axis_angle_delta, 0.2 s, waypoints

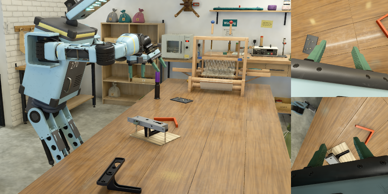R 459 28 284, 0 1 -100, 71 70 1, 70. L 540 350 283, 57 0 -82, -41 -86 -29, 67. Base. Camera 960 -1824 637, -23 94 -24, 97 24 1

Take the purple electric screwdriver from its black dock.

right position: 0.0 0.0 0.0
left position: 0.0 0.0 0.0; rotation: -0.66 0.10 -0.75 0.2
base: 0.0 1.0 0.0
